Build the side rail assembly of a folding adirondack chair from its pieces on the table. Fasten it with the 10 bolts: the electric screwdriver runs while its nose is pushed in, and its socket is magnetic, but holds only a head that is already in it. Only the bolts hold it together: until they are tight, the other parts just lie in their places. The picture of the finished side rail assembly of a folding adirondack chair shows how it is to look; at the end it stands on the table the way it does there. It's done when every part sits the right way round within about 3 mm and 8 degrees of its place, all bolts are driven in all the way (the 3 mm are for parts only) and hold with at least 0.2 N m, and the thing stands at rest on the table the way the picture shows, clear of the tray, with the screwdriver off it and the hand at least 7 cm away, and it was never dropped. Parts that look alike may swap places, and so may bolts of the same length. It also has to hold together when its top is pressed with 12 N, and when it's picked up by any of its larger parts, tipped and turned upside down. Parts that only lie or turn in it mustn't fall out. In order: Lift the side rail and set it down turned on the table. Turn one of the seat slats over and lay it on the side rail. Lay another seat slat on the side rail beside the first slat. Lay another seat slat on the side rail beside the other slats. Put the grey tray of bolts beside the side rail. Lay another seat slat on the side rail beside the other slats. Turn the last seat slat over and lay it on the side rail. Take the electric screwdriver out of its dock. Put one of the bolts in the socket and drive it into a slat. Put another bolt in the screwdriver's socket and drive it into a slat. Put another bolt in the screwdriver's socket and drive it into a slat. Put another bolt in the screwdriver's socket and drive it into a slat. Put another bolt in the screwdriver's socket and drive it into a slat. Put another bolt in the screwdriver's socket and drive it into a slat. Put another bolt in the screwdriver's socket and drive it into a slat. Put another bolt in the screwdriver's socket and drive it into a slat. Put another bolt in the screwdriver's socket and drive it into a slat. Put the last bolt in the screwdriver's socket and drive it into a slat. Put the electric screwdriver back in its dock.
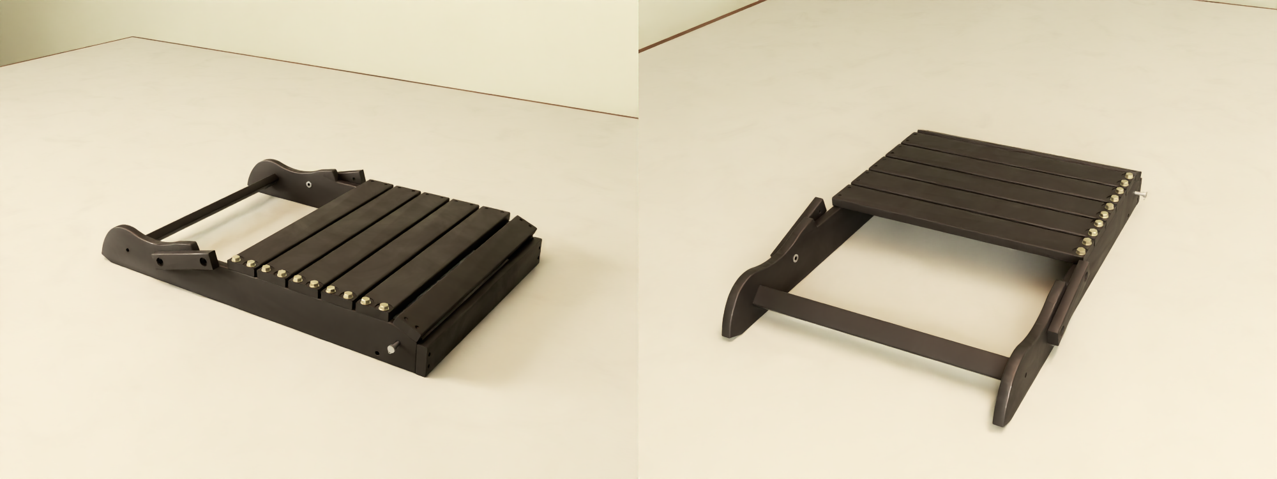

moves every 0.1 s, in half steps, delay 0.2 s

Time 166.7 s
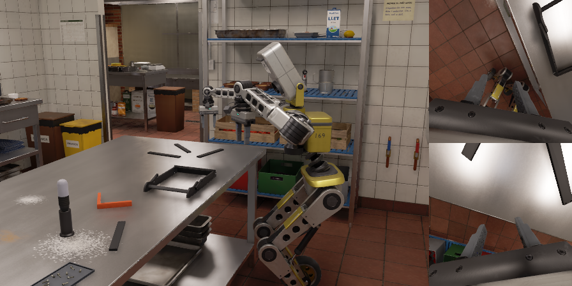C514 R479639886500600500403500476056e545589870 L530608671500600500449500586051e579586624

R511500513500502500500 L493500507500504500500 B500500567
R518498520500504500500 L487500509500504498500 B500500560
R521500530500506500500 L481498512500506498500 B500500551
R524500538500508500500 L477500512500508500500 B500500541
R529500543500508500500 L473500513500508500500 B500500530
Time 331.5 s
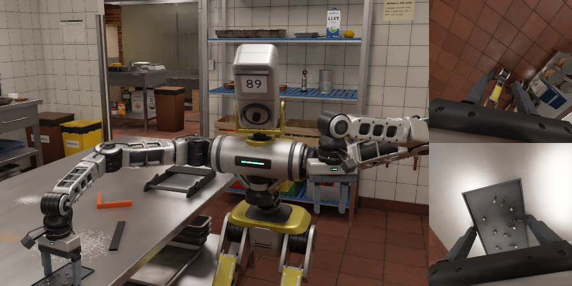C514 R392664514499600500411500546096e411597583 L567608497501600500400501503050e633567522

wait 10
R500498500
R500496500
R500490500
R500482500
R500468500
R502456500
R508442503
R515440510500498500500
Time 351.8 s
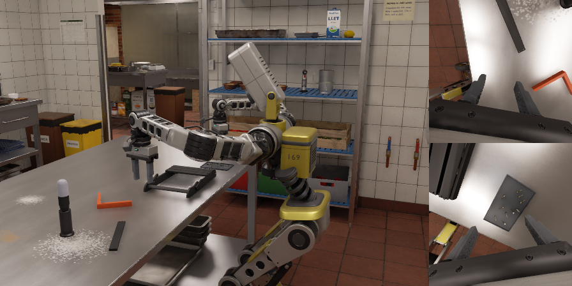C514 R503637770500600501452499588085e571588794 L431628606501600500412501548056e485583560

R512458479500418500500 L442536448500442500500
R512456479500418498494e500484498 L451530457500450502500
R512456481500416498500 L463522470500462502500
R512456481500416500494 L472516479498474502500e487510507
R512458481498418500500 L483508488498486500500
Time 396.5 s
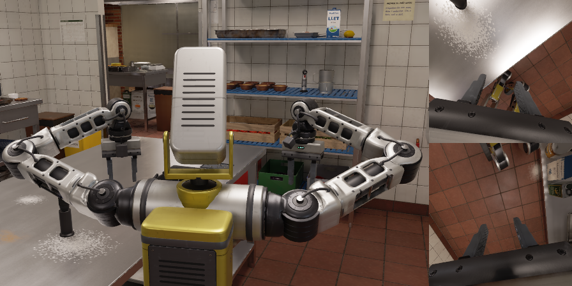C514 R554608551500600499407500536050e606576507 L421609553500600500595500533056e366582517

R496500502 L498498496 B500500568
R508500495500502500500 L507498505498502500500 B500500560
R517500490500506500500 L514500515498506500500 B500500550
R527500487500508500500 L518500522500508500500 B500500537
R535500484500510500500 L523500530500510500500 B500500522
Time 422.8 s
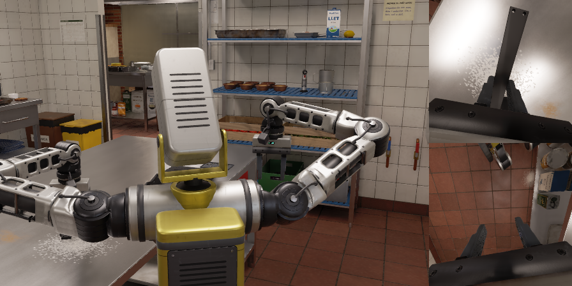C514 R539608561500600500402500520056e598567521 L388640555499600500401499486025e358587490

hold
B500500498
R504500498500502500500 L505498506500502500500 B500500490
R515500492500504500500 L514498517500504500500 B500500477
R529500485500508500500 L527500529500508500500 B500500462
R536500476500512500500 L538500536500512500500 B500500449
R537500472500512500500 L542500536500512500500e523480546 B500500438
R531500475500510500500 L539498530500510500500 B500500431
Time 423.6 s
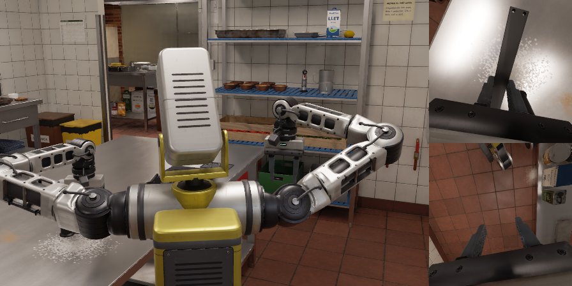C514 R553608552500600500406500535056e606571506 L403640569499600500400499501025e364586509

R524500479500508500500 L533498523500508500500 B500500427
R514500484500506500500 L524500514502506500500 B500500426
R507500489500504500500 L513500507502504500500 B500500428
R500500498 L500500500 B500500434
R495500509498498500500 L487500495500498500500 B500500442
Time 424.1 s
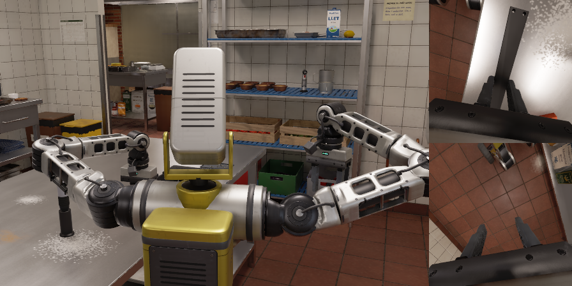C514 R577608525500600500423499564056e614577467 L441639591499600500406499534025e385583546

R488500519498494500500 L475500491500494500500 B500500453
R485498528500490498500 L465500490500492500500 B500500466
R482500534500490498500 L452500487500488500500 B500500481
R478500541500488500500 L446500486500488500500 B501500494
R478500539500488500500 L448500485500488500500 B505500501
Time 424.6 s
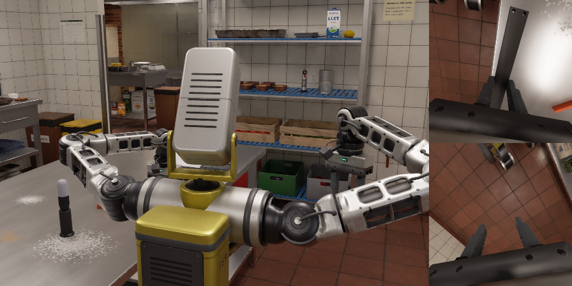C514 R582608516500600500430500572056e611572453 L453639595499600501410498543025e392585557

R485500528500492500500 L463500488498492500500 B511500501
R492500515 L481500494498496500500 B518500500
R499500506500498502500 L494500499 B524500499
B530500499
R500502502 B535500499
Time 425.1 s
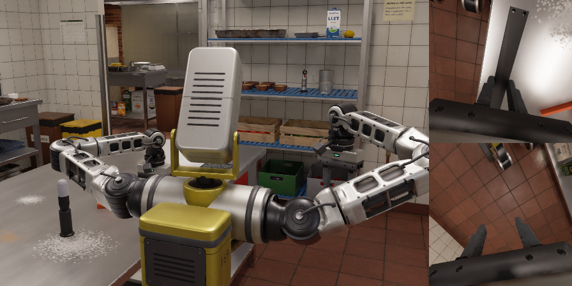C514 R581608528500600499425500567056e612568465 L447639599499600500407499538025e389587558

B541500500
L500500500 B546500500
R500500502 L500500500500498500500 B551500499
R500500500 B555500499
L502500502500500500500 B559500499
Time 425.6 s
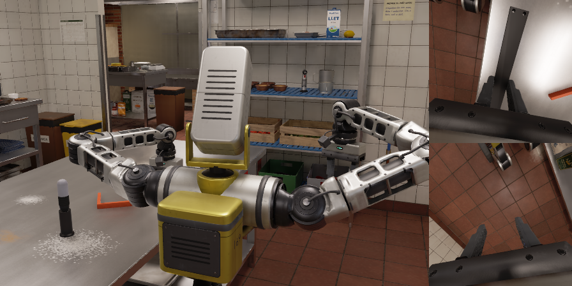C514 R590608549500600500426500567056e621568486 L456639620499600500407499537025e397587579

B563500499
B567500499
B569500500
R500500502 L498500500 B571500500
R500500500 B573500499
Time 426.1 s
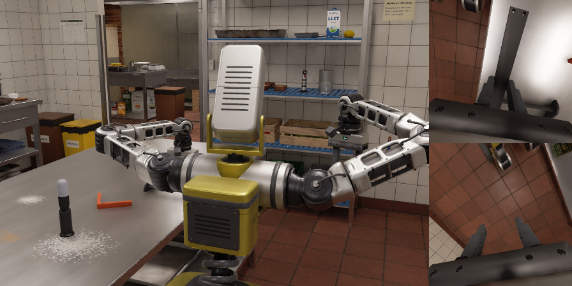C514 R602608580500600499426500567056e633568517 L469640652499600500407499538025e410587611

L500500500 B575500499
B575500499
B575500499
B574500499
B574500499
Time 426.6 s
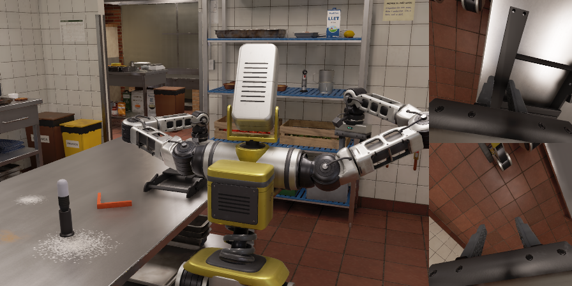C514 R617608617500600499426500567056e648568554 L484639688499600500407499538025e425587648

B572500499
B570500499
B568500499
B565500499
B562500499
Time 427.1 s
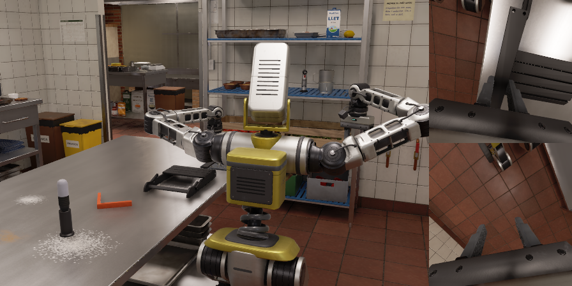C514 R632608652500600499426500567056e663568588 L499640724499600500408499538025e440587684

L498500498 B558500500
B553500500
B548500499
L502498500 B543500499
B538500500
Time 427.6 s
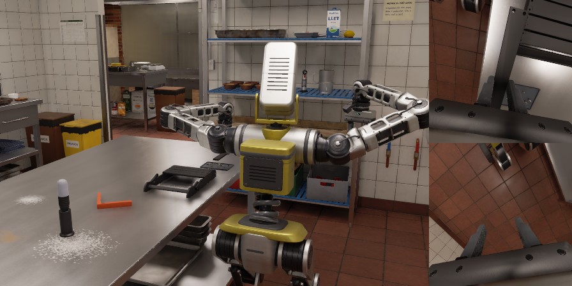C514 R643608680499600499426500568056e674568616 L510640752499600500408499538025e451587712

L500500500 B533500500
L498500498 B527500500
B521500499
B515500500
B509500500
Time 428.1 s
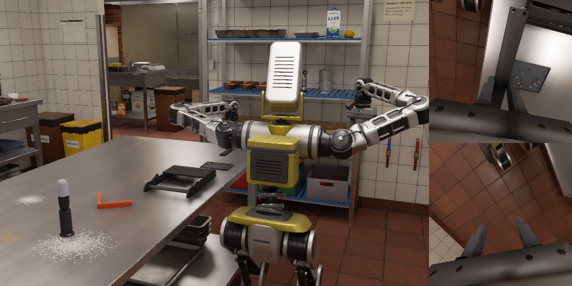C514 R650608695499600499426500568056e680568631 L517640767499600500408499539025e458587727

B503500501
R498500502 L498498496 B500500506
R495500509502496500500 L489498495500498500500 B499500514
R490500517500494500500 L477500494500494500500 B500500522
R486498522500494498500 L471500491500492500500 B500500530
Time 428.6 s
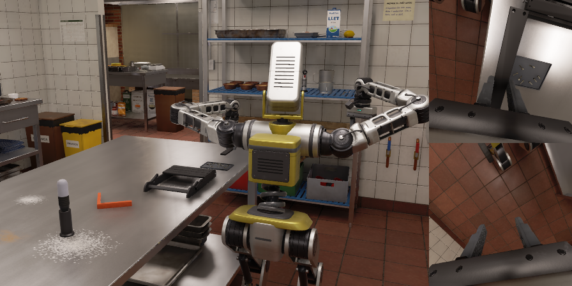C514 R649608699499600500424500566056e681567636 L515639768499600500407499536025e456588727

R484500522500494500500e488480519 L468500487500492500500 B500500538
R484500522500492500500 L470500485500494500500 B500499546
R484500520500492500500 L470500485500494500500 B501499553
R484500520500492500500 L472500485500494500500 B501500559
R482500518502494500500 L474500485500494500500 B500501564
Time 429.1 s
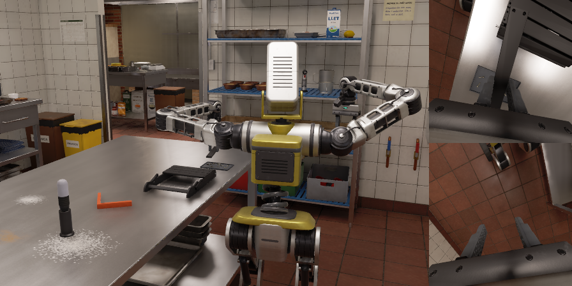C514 R636608717500600499412500548056e678563660 L490640756499600500401499515025e441591704

R481500514502494500500 L476500484500494500500 B500500570
R485500510500496500500 L482500484500494500500 B500500574
R487500511500496500500 L486500485498494502500 B500500578
R487500509500496500500 L487500487 B500500581
R488500505500496500500 L489498489500498500500 B500500583
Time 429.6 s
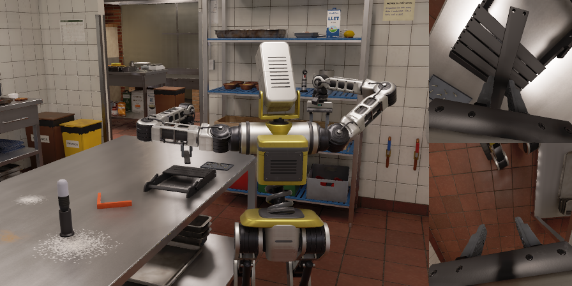C514 R609608738500600500402500519056e666561695 L458640729499600500401498484025e428594665

R492500503 L495498490500498500500 B500500584
R494500501 L497500492500498500500 B500500585
R496500500 L498500496 B500500585
B500500583
R502500500 L500500502 B500500581
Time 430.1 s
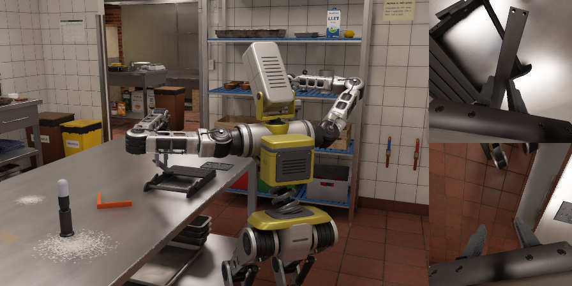C514 R575608750500600500401500486056e643560727 L436640692499600499412499453025e428595622

R506500499 L503500506 B500500578
R510500499 L503500510500502500500 B500500574
R512500501500502500500 L503500514500504500500 B500500570
R514500501500504500500 L504500516 B500500565
R514500502500504500500 L502500520500504500500 B500500559
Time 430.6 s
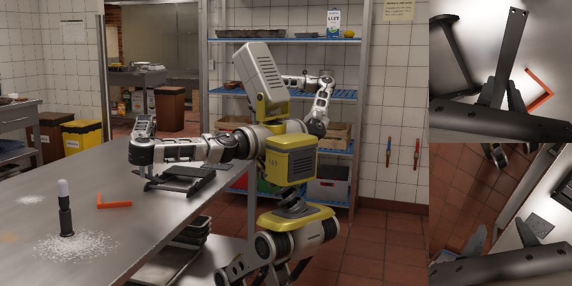C514 R547608751501600500409500459056e618561747 L427640658499600499428499431025e439594588

R516500502500506502500 L500500522500504500500 B500500553
R521500504500506502500 L501498524500506500500 B500500546
R523500506500506500500 L501498528500506500500 B500500539
R525500505500506500500 L499500530500506500500 B500500531
R525500507500506500500 L499500532500508500500 B500500523
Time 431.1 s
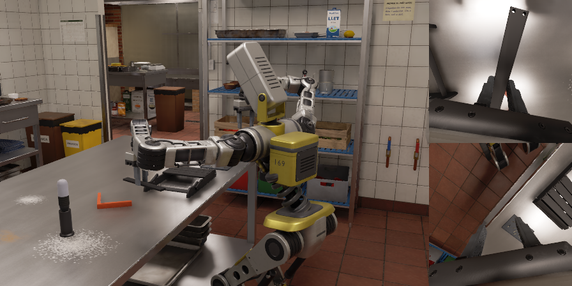C514 R532608748500600500415500447056e602563757 L427639639499600499439499421025e449592571

R527500507500508500500 L500500534500508500500e485480528 B500500514
R529500507500508500500 L500500534500508500500 B500500506
R527500507500508500500 L497498532500506500500
R521500506 L499500526500506500500
R512500503500504498500 L500500518
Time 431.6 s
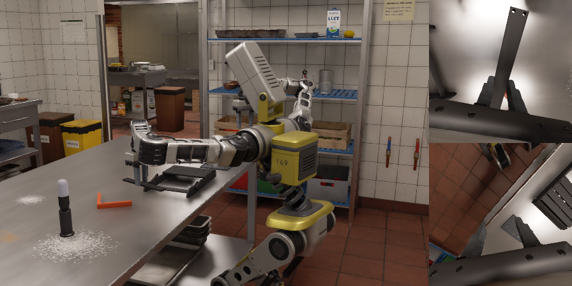C514 R534608749500600500414500449056e604567759 L427640642499600499437499422025e448588573

hold
R502500500 L500500502
hold
hold
hold
R500500500
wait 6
R498500500 L500498502
R492500497496500502500 L503496508504498498500
R483500492489500507500 L508492515507498493500
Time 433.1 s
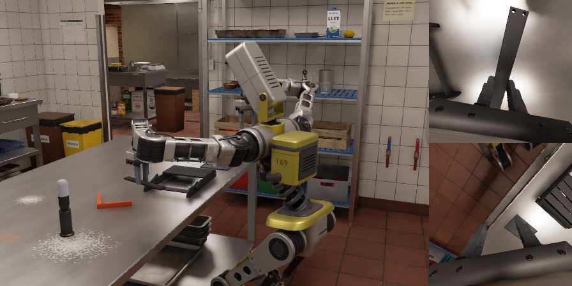C514 R535608749500600500413500450056e605567759 L427640644499600499436499423025e447587576

R470500485480500516500 L515488529515496488500
R456500481470498523500 L521482544520494484500
R439498474461498530500 L527476562527492475500
R424498468452498537500 L532474575535490468500
R413494461444498544500e494532515 L539470586538488464500
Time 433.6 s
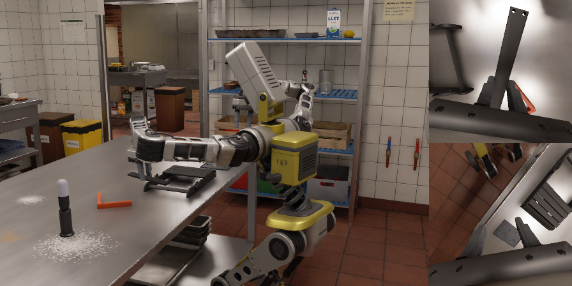C514 R526608745484596478416475452056e604571761 L431636653512598514441519422025e446587577

R407490460439498547500 L542466592540488462500
R407488462437500549500 L542466596542488459500
R412490463439500549500 L542470596542488457500
R416492465439498549500e472550517 L542470594542488457500
R422498470443498546500 L542466594542490457500e487520528
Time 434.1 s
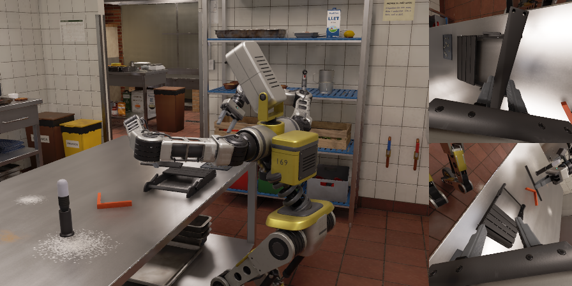C514 R502606735451558435438424479056e600582766 L442628678541577549464563431025e443590583

R435502479450500542500 L542464594539490456500
R448504483457502535500 L540462594539490456500
R461508488467502526500e471566507 L540466590540492458500
R473508493478502518500 L537466587538492460500e489548545
R485504496487500511500e488540501 L532468575532494462500
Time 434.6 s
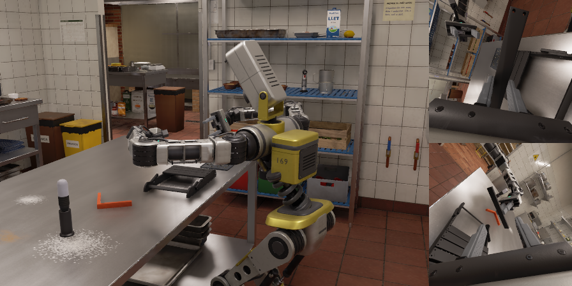C514 R486606730440508420468407515056e591596769 L454618702559534574500591458025e440598592

L525472562527496469500e495542543
Re500512500 L517482544520498476500
L513482531514498484500e501522526
R500504500e500508500 L508496517507500491500
L503494506
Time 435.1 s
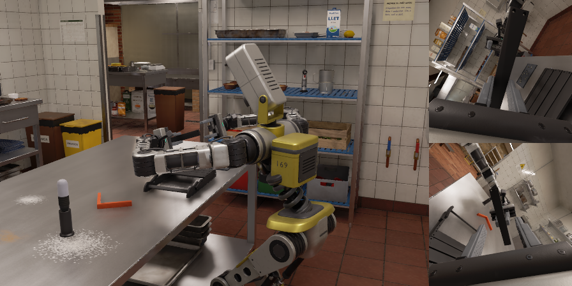C514 R484607729440500420472406521056e589601770 L460612717561502580526594478025e438609602

hold
hold
L502500500
hold
hold
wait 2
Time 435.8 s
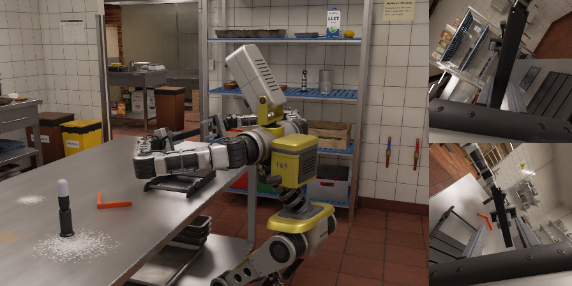C514 R484607729440500420473406520056e589601770 L460611718561500579527594479025e438610603

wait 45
R500500500500500500494
R497500494
R490500485500500500494
R481500470e482516500
R469500457e472526501 Le500502500
R462498448e462530498
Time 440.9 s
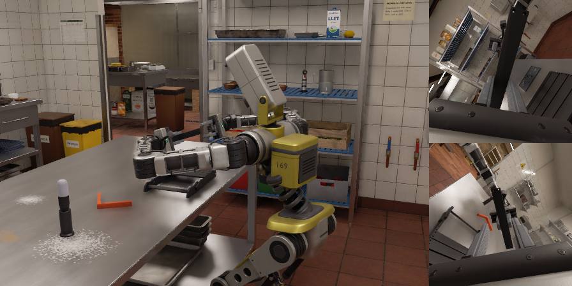C514 R482607726440500420473406520044e587603770 L460612718561500579527594479025e438611603

R462496442e457524497
R464502449500502498500e459526496
R467498459500502498503
R479496470
R488496479500500500495
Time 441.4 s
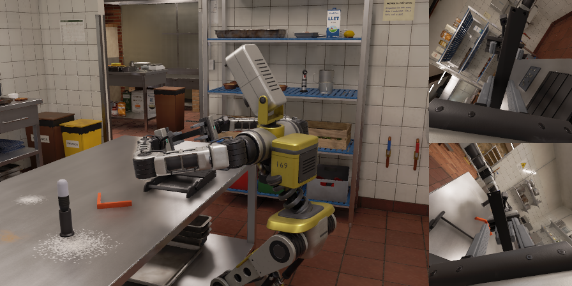C514 R472607713439501421472406521047e576609769 L460612718561500579527594479025e438611603

R493502491
R493502495
hold
hold
hold
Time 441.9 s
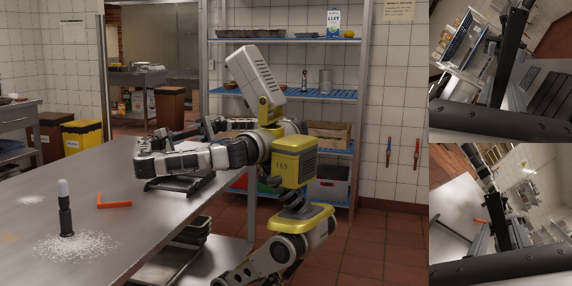C514 R470607710439501420472406521042e573609769 L460611718561500579527594479025e438610603

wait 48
R500500500500500500495
hold
hold
R500500500500500500495
hold
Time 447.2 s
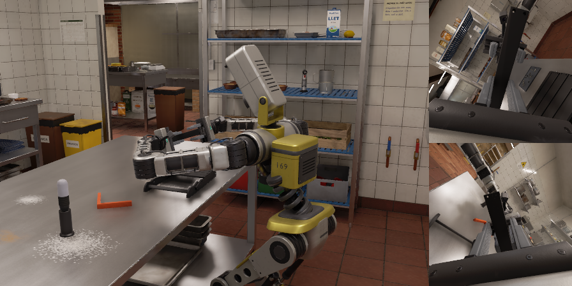C514 R470607710439501421472406521037e574609769 L460611718561500579527594479025e438610603

R500500500500500500495
hold
R500498500500500500495
hold
hold
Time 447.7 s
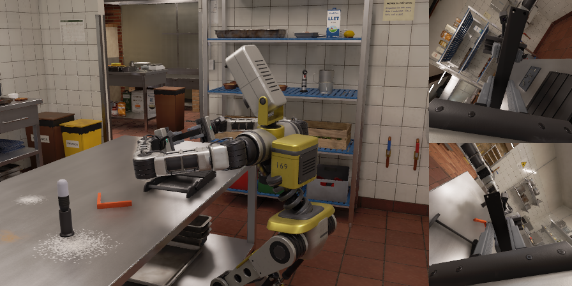C514 R470607710439501420472406520026e574609769 L460611718561500579527594479025e438610603

R500500500
R500500500500500502495 L500502500
hold
hold
R500498500500500500500
hold
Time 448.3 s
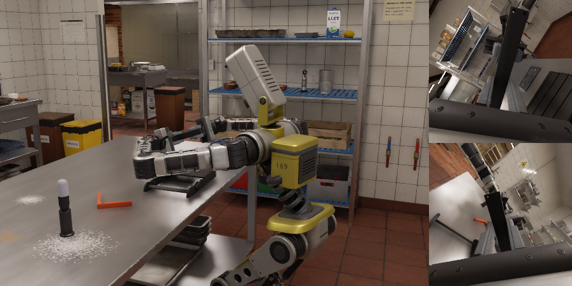C514 R470607710439501420472406520025e574609769 L460611718561500579527594479025e438610603

hold
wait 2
L500502500500500500525
hold
L500500500
hold
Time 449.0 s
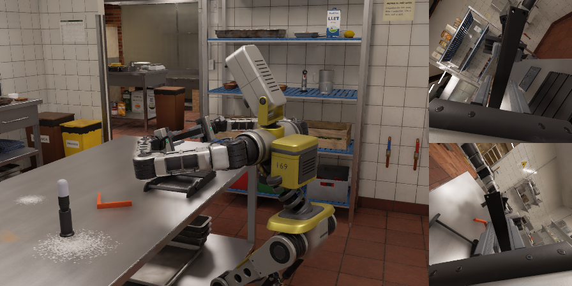C514 R470606710439501420472406520025e574609769 L460612718561500579527594479050e438611603

hold
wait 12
L498500498
L495500494
L488500485500500502500
L483498476501500508500
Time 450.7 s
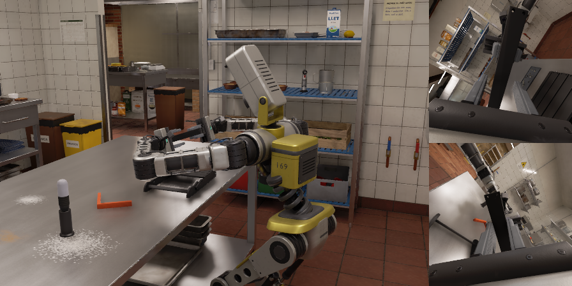C514 R470606710439501420472406520025e574609769 L460612718561500579527594479050e438611603

R500502500502500500500 L480496468504502516500
R500506498506500499500 L481492458505504528500
R498512496514500497500 L483492452508506541500
R497522494523498493500 L489492449510510555500
R497532492537496488500 L492492449513514565500
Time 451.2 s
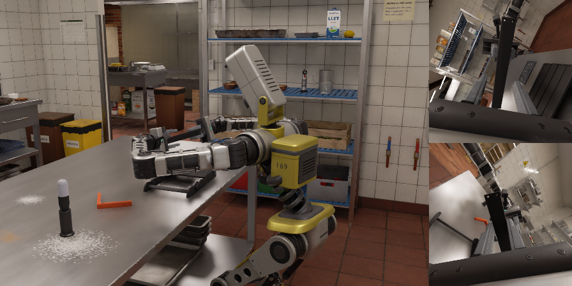C514 R470608709439505421471406516025e573607769 L455610708562509578507598483050e439607596

R495544492549494485500 L497492450514516573500
R493554491560492481500 L499494450514520575500e509466469
R493562493568490477500 L498496448514524575500
R496564496572486474500 L498500446512530575500
R498566498573484472500 L500506446510536573500
